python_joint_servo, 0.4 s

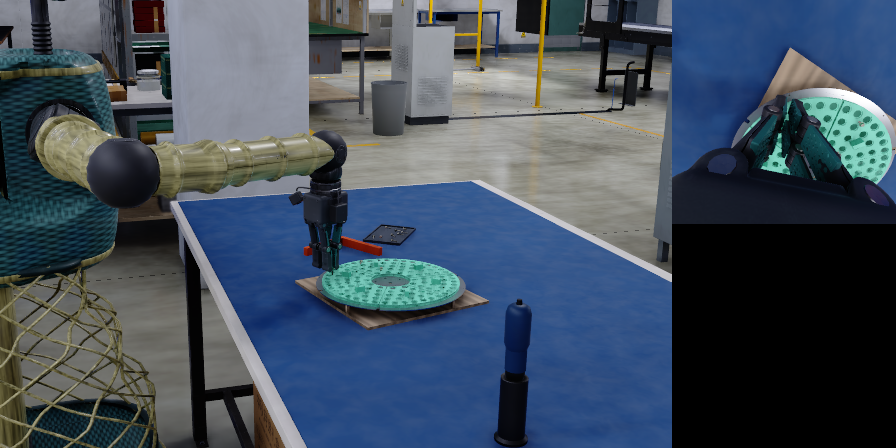R joints 149 85 29 120 -88 -85 99, 556 -516 68, 0 1 -100, 92 39 0, 6. Torso joints 512. Base. Camera -30 -2162 646, 33 90 -27, 94 -35 0
arm.servo_j([2.596, 1.487, 0.499, 2.088, -1.529, -1.491, 1.723])
arm.gripper.move(0.006)
torso.move(0.512)
base.move(0.000, 0.000, 0.000)

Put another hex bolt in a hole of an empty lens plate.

arm.servo_j([2.590, 1.487, 0.494, 2.089, -1.535, -1.480, 1.725])
arm.gripper.move(0.000)
